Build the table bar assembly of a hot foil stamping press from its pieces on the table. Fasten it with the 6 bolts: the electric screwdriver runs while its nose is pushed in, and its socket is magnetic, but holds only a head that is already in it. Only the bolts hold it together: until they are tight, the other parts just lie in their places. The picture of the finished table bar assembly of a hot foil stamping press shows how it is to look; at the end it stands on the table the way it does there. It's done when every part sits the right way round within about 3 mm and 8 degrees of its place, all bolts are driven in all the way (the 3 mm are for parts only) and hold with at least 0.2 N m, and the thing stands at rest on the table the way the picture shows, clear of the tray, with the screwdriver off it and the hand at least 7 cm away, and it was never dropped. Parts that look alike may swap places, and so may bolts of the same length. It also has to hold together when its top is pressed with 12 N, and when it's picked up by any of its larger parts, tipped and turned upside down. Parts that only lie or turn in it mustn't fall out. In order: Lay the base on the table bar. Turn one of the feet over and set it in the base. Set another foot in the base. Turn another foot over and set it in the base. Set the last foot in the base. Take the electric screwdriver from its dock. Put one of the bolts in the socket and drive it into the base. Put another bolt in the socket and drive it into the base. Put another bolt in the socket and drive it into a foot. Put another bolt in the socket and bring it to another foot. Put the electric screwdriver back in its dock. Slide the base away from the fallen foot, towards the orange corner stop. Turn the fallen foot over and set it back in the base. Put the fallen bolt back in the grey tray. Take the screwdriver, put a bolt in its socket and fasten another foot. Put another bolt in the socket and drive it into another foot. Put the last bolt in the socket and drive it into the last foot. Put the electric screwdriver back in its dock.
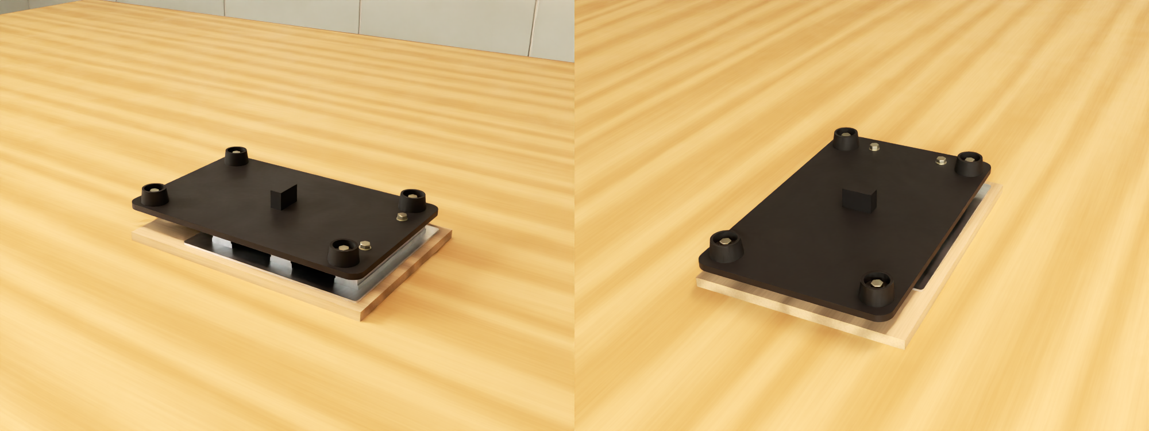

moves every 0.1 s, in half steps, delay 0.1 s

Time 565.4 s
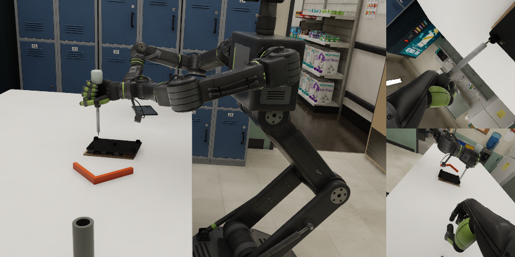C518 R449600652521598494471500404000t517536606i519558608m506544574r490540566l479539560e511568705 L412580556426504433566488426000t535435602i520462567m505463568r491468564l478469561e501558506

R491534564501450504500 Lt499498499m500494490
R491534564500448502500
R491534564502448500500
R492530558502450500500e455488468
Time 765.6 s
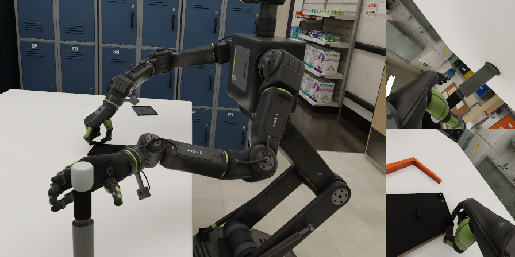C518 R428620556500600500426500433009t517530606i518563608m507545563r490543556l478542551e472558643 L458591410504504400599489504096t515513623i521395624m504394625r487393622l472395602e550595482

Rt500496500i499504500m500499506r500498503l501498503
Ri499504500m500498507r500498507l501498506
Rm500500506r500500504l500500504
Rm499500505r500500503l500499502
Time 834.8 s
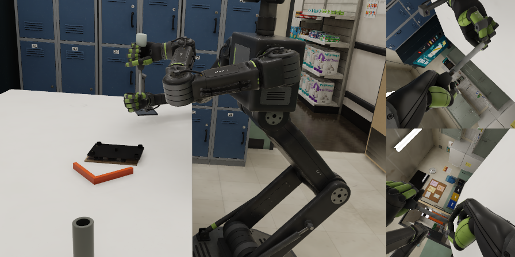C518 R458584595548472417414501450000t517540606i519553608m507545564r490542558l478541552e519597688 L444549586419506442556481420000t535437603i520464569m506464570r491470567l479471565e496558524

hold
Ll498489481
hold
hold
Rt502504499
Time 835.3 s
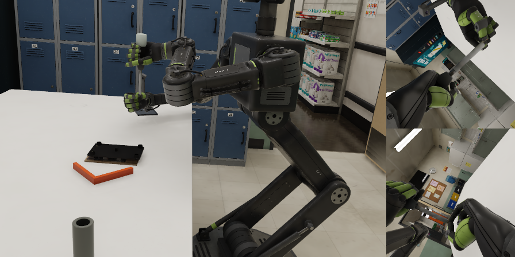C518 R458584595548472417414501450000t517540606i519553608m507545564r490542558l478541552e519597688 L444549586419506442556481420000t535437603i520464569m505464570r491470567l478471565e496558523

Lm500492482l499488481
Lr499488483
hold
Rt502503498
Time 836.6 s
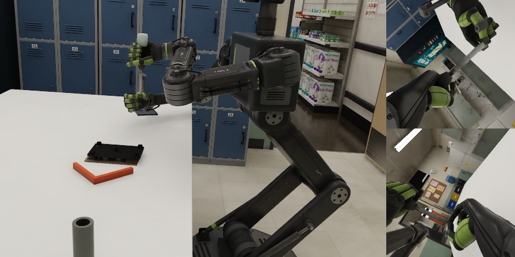C518 R458584595548472417414501450000t518540606i519553608m507545564r490542558l478541552e519597688 L444549587419505442557481420000t535437603i520464569m505464570r491470567l479471565e496558524

L499496496
L499496492r499488483
Rt501504498 L499498490500500502500
L501498492
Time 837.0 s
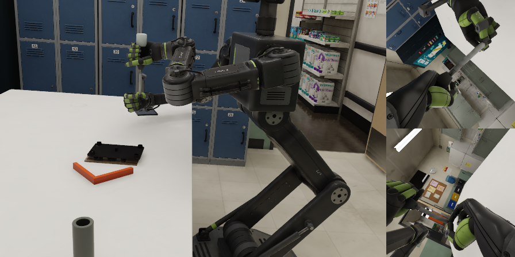C518 R458584595548472417414501450000t518540606i519553608m507545564r490542558l478541552e519596688 L444549587419506442556481420000t535437603i520464569m505464570r491470567l479471566e496558524

Li501491490
hold
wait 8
Rt501507495i501492495m500500501l501500501
Rt502513492i502488492
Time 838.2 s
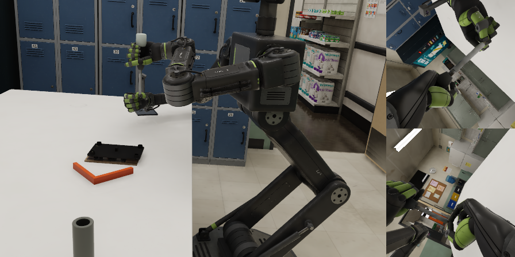C518 R458584595548472417414501450000t518541606i519553608m507545565r490542558l478541552e519596688 L444549587419506442556481419000t535437603i520463569m505464570r491470567l479471566e496558524

Rt503516489i503485489m500500499l501500500
Rr500501499l500500499
Rt503516489i503484489
Rm500500499r500501499
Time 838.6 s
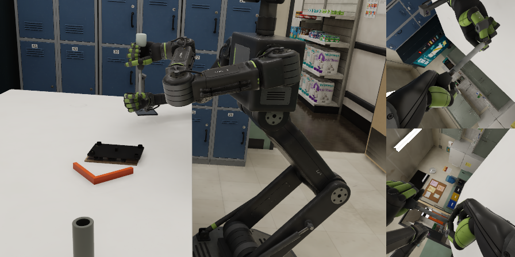C518 R458584595548472417414501450000t518541606i519553608m507545564r490542557l479541552e519596688 L444549587419506442556481419000t535437603i520463569m505464570r491470567l479471566e496558524

Rl500501499
hold
Rr499500499 L504498497
L506500501
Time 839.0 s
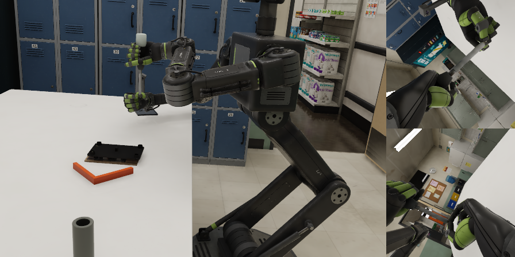C518 R458584595548472417414501450000t518541606i519553608m507545563r490543556l478542551e519596688 L444549587419506442556481420000t535437603i520463569m505464570r491470567l479471565e496558524

L506502501
L504504499497500505500
L502506500e499496496
hold
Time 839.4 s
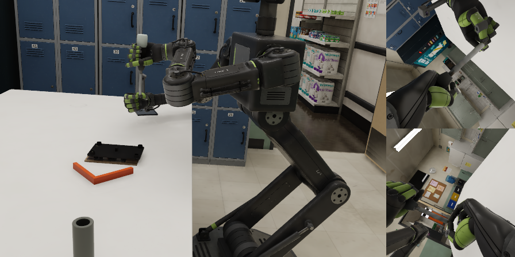C518 R458585595548472417414501450000t518541606i519553608m507545563r489543556l478542551e519597688 L444550587419505442557481420000t535437603i520463569m505464570r491470567l479471565e496558524

hold
hold
L502498498500500500500
L500494498
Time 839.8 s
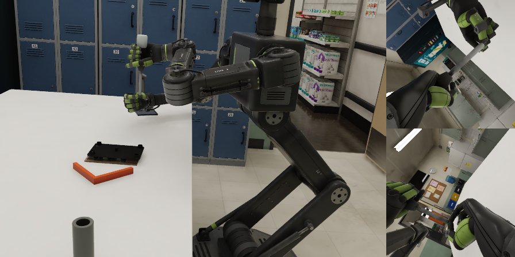C518 R458585595548472417414501450000t518541606i519553608m507545563r489543556l478542551e519597688 L444550587419505442556481420000t535437603i520463569m505464570r491470567l479471565e496557524

L502492498
L504492497
L504494497500500502500
hold
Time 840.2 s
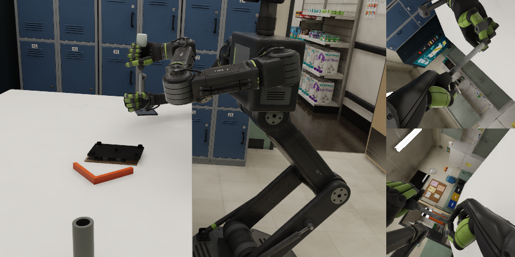C518 R458584595548471417414500450000t518541607i519553608m507545563r489543556l478542551e519596688 L444549587419505442556481420000t535437603i520463569m505464570r491470567l479471565e496557524

hold
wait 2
Rt502513491i502488492m500501499
Rt502510494i502490494
Rt502508495i501492495
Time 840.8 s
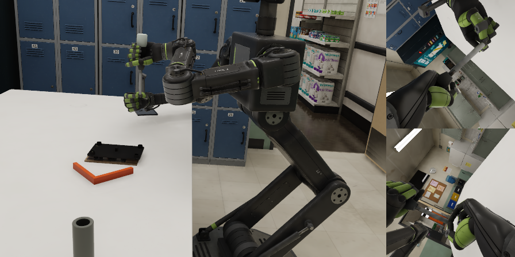C518 R458584595548472417414501450000t518541607i519553608m507545563r489543556l478542551e519596688 L444549587419505442556481420000t535437603i520463569m505464570r491470567l479471565e496557524

Rt501506496i501494496
Ri501495497
Rt501505497i501496498
R504500499t501504497m500499501
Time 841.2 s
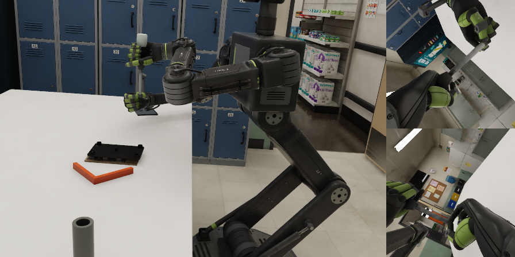C518 R458584595548472417414501450000t518541607i519553608m507545562r489543556l478542551e519596688 L444549587419505442556481420000t535437603i520463569m505464570r491470567l479471565e496557524

R504506499m500499502r500500501l500499501
R504510497t500503498i500497498e508516489
R504514497m500500502r500499502l501499502
R504514499m500500502e510516486
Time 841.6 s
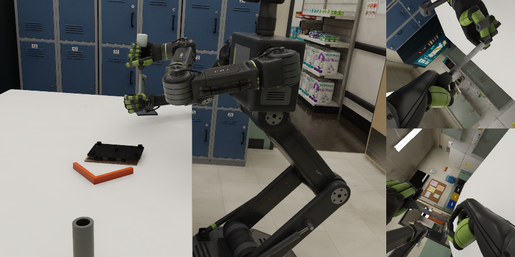C518 R458586595548472417414501450000t519540607i519553608m507544564r490543557l478541552e520598687 L444549587419505442556481420000t535437603i520463569m505464570r491470567l479471565e496557524

R504510501t499502499i500498499m500500502r500500502
R504508499m500500502r500500501l500500501
R502496498r500500501
hold
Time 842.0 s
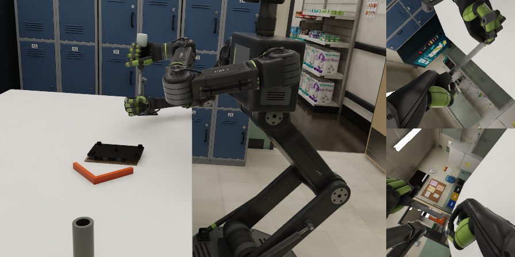C518 R458589595548472417414501450000t518542606i519552607m507544566r490542559l478541553e522600685 L444549587419504442557481420000t535437603i520463569m505464570r491470567l479471565e496557524

R502496500l501499501
Rm500500501r500500501
hold
hold
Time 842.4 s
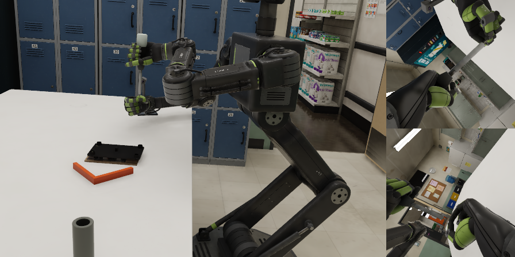C518 R458588595548472417414501450000t518542606i519552607m507544568r490542560l479540555e521600685 L444549587419504442557481420000t535437603i520463569m505464570r491470567l479471565e496557524

hold
R502502498
R501504496t500501499e502510488
hold
Li501492490
hold
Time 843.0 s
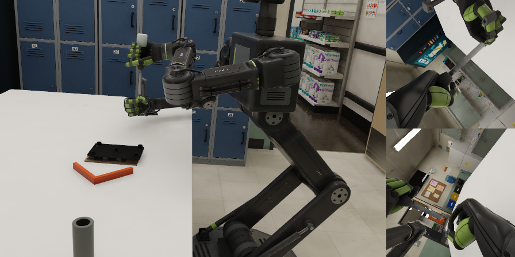C518 R458589595548472417414501450000t518541606i519552607m507544568r490542560l479540555e522601684 L444549587419504442557481420000t535437603i520463569m505464570r491470567l479471565e496557524

hold
hold
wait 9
R503498506505500503500t501507496i501494497m500500501 L499498492
R500498516513500508500t502514491i503488492m499500500e500492512 L489502479
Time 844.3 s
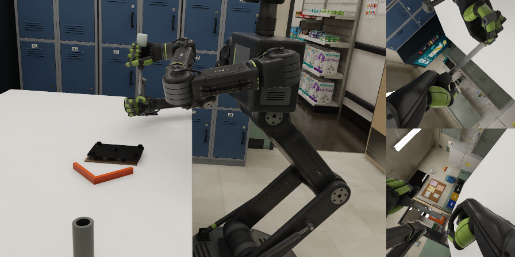C518 R458589595548472417414500450000t518541606i519552607m507544568r490542560l479540555e522601684 L444549587419504442556481420000t535437603i520463569m505464570r491470567l479471565e496557523

R496498529522500515500t502515490i503487491m500500498r500500498l500501499 L481508464502498500500
R494498541531500520500t503520486i504483487m500500497r500501497l500501498 L475516451502496500500
R493496549538500523500t503517488i504485489m500500497 L467520442502496500500
R494496553542500524500t503520485i504482486m500500497r500501497l500501498 L462520433500494500500
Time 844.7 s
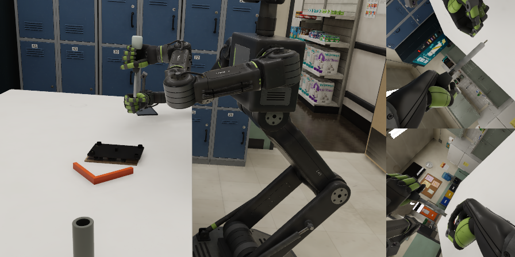C518 R457590601550490414414500450000t518542606i519551607m507544566r490542559l479541553e521596690 L440551580420505441558482421000t535437603i520463569m505464570r491470567l479471565e497559517

R496496555542496526500t503518487i504483488m500500499r500500499l500500499 L459522427500494500500l499488481
R494496555542490526500t501510493i502491494m500499503r500500502l501499502 L459528427502496498500
R493496549540482527500t500499498i500501499m500499508r500499505l500499504 L460534429502496498500
R494498545536476527500t499495500i499505500m500500506r500498508l500498507 L460536433502494500500e521510461
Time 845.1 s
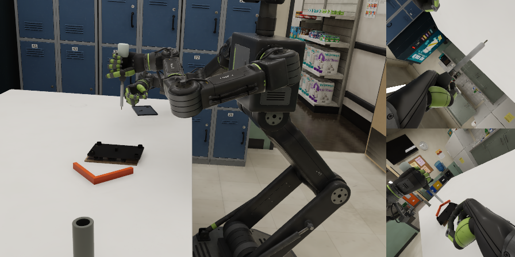C518 R455591615552532420416500446000t518542606i519551607m507543566r490542558l479540553e517579702 L429558563423505437561482423000t535437603i520463569m505464570r491470567l479471565e503563504

R494498543534472527500t500495500i499505501m500500503l500499505 L462540435502494500500
R494500541533470530500i499504501m500500502r500499503l501499503 L465540438500496500500
R494500539531470532500m500500502r500500502 L470538446500496500500
R495500539529470532500m500500502r500500501 L478536457502496500500
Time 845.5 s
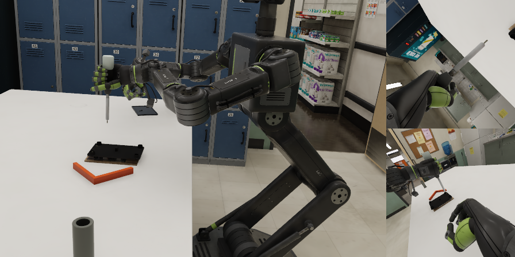C518 R454593626556561444430500429000t518537606i519556608m507543572r490540565l479539559e510573702 L420568550425504434565482426000t535437603i520463569m505464570r491470567l479471565e507566497

R496500541527470533500t500499500i500501500m499500502 L486532470
R496502541527472534500 L493528483
R498504541523472537500 L497524490
R500506540522470539500 L501520496
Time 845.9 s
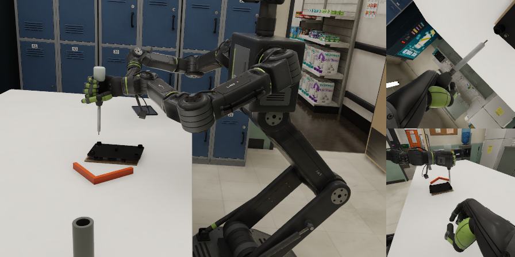C518 R452595636547583471447500415000t518537606i519557608m506543574r490540566l479539559e508569703 L417576544426504433566482427000t535437603i520463569m505464570r491470567l479471565e509569496

R500510540520470540500i500501500 L504516497
R500510540518470540500
R497516547511466535500t500499500
R490522560505460523500 L502496500
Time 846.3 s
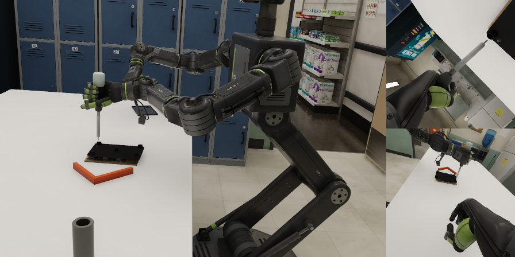C518 R451597645527596490465500406000t518536606i519558608m506543574r490540566l479539559e510566705 L417579544426504433566482427000t535437603i520463569m505464570r491470567l479471565e510570496

R488532570504454512500
R488536572501450504500
R490536572500448500500
R492532572502448500500
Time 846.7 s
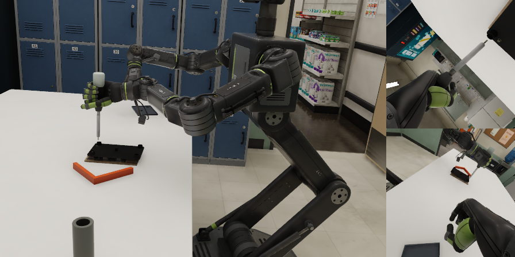C518 R448605661517599499498500400000t518536606i519558608m506543574r490540566l479539559e508567703 L416579544426505433566482427000t535437603i520463569m505464570r491470567l479471565e510570496

R492530570502450500500
R493528562502456500500e460484473
R495524549502466500500e467474480 Li500492489e496494503
R495516537502474502500
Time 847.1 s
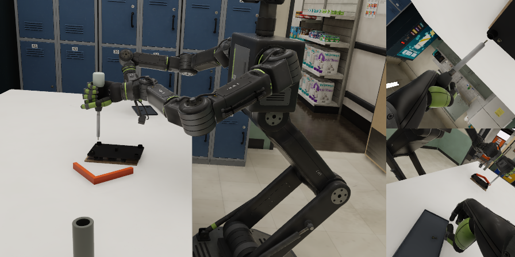C518 R446612676517598505534499406000t518536606i519558608m506543574r490540566l479539559e499567697 L416579544426505433566482427000t535437603i520463569m505464570r491470567l479471565e510570496

R499510522500482502500e482486486
hold
R502496502
R502496500502500500500
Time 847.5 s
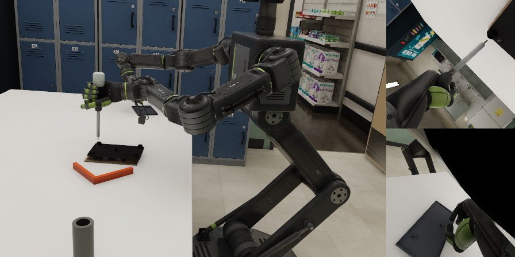C518 R445615682515599507546499411000t518536606i519558608m506543574r490540566l479539559e496563695 L416579544426504433566482427000t535437603i519463569m505464570r491470567l479471565e510569496

hold
hold
Li501492490
hold
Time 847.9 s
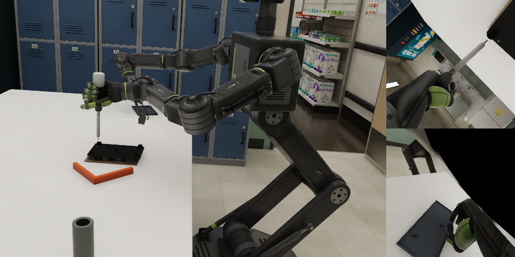C518 R445615682515598508546500411000t518536606i519558608m506543574r490540566l479539559e496563695 L416579544426504433566482427000t535437603i519463569m505464570r491470567l479471565e510569496

hold
hold
Lr498489483
hold
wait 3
